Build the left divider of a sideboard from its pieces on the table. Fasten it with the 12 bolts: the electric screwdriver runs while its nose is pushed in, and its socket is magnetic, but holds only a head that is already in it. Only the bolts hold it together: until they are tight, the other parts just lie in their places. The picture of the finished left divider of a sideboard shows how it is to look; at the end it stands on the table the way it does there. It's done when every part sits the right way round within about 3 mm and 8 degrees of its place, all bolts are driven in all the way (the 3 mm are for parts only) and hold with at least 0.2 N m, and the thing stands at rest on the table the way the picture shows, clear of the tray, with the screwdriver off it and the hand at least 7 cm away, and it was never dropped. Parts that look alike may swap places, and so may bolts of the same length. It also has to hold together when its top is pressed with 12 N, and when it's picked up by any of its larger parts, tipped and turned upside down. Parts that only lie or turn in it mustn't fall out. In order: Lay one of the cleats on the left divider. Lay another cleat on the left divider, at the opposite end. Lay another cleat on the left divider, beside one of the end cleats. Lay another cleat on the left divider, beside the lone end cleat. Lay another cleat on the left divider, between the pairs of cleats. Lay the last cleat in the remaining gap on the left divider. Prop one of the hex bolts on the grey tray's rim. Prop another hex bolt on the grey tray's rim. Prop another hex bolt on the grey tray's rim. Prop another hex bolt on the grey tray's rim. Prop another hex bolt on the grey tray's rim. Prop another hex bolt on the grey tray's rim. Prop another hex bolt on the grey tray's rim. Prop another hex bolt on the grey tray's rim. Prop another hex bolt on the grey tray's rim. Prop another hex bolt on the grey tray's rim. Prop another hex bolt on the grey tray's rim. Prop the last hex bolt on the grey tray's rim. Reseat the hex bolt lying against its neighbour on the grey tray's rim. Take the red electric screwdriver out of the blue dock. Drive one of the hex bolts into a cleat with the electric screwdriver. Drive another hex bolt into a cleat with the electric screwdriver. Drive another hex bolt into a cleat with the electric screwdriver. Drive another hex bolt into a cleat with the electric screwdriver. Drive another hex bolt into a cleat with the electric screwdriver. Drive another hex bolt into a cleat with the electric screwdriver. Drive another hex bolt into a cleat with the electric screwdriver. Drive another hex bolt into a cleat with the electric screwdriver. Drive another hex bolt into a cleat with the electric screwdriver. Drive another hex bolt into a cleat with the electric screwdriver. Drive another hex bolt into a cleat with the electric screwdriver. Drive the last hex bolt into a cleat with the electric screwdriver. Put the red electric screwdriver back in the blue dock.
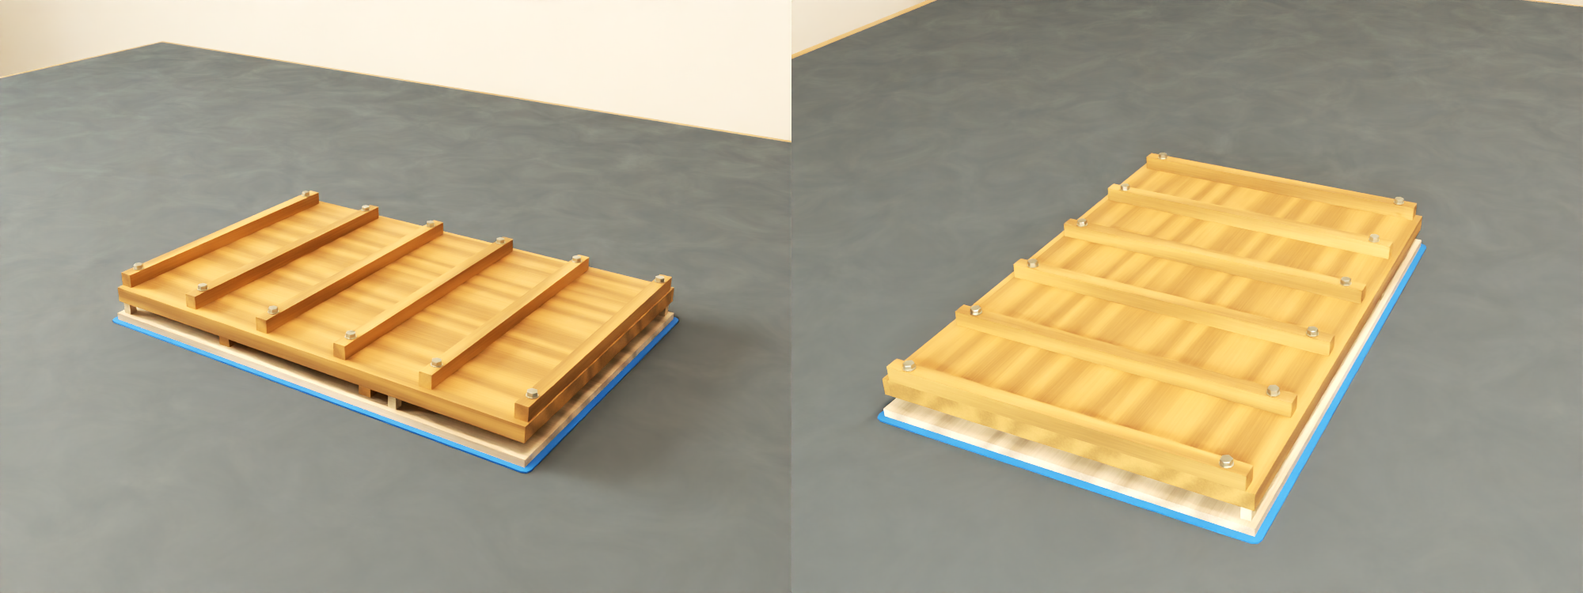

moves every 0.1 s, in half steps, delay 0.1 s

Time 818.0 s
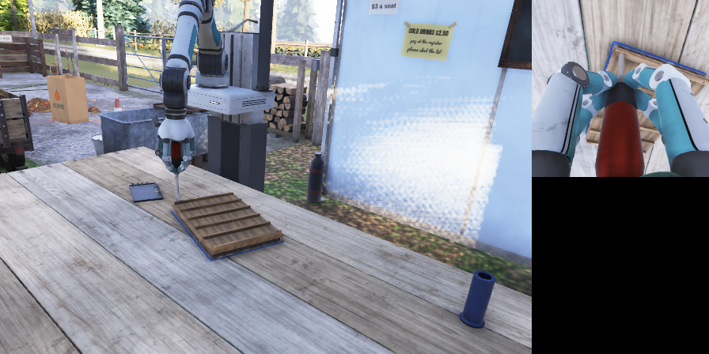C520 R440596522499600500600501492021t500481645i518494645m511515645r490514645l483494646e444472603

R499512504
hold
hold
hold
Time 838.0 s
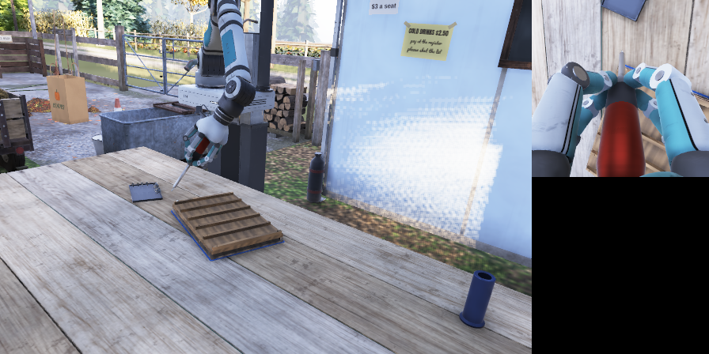C520 R451592528445584502583554485021t500481645i519494645m511515645r490514645l484494646e465474604

R476470434496502438500t502522486l526507482
R479480446492500446500t502522486
R488498464494498464500t502522486
R494510481495498480500t502522486
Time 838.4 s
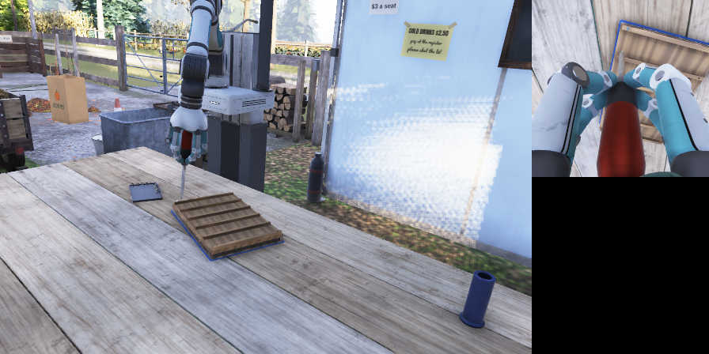C520 R448586513488599501598512482021t500481645i519494645m511515645r490514645l484494646e451474602

R499510492496498489500t502522486
R497504497t502522486
R498502501499500496500t502522486
R500500500t502522486
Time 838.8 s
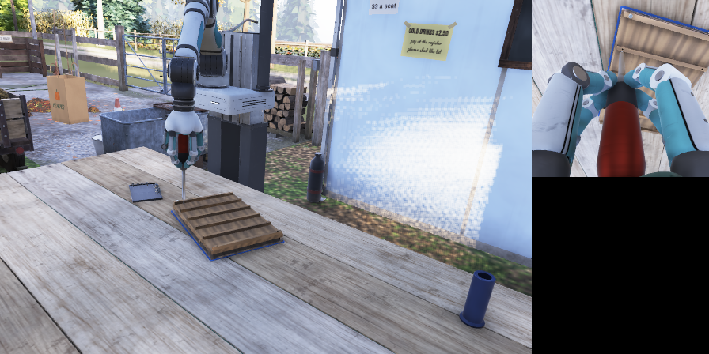C520 R447588509498600499599502483021t500481645i519494645m511515645r490514645l484494646e448476600

Rt502522486
Rt502522486m484474479l525507483
Rt502522486
Rt502522486
Rt502522486r518476478
Rt502522486
Rt502522486
Rt502522486
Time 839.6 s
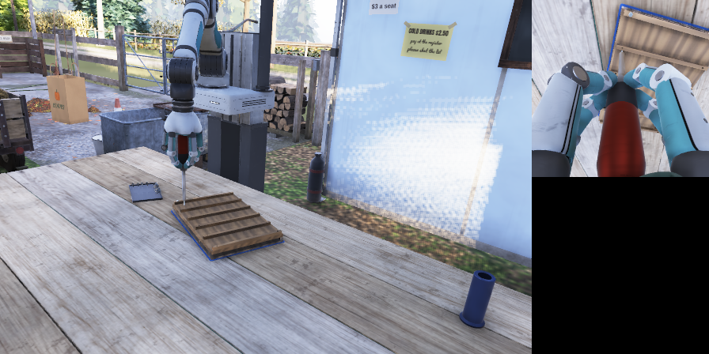C520 R447589509499600498599501483021t500481645i519494645m511515645r490514645l484494646e447476600

Rt502522486
Rt502522486
Rt502522486
Rt502522486
Rt502522486
Rt502522486
Rt502522486
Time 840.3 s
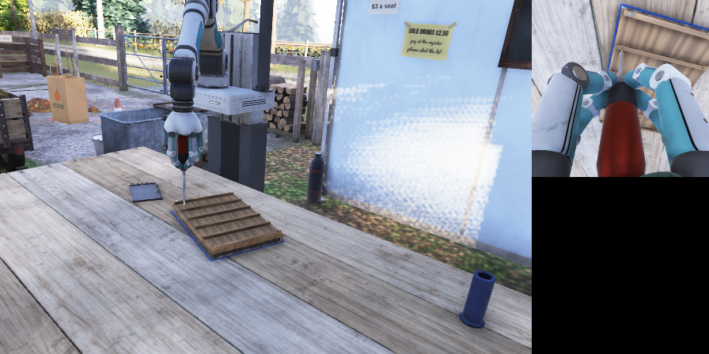C520 R447589509499600498599501483021t500481645i519494645m511515645r490514645l484494646e447476600

R499498503t502522486
R499504504t502522486
R498508505t502522486
R498510505t502522486
R499508504t502522486
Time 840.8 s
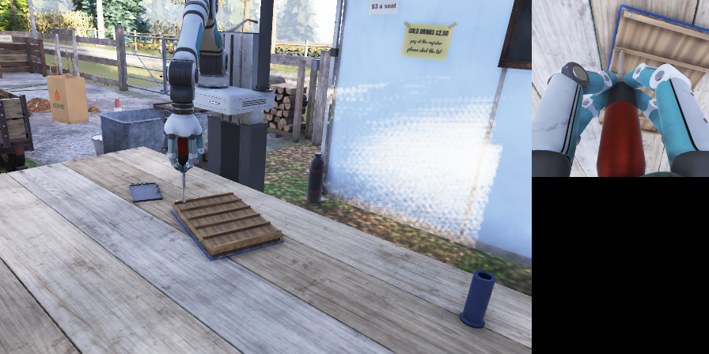C520 R447590509499600498599501483021t500481645i519494645m511515645r490514645l484494646e447477599

R499508504t502522486
R499506504t502522486m485474478
R499502504t502522486
Rt502522486
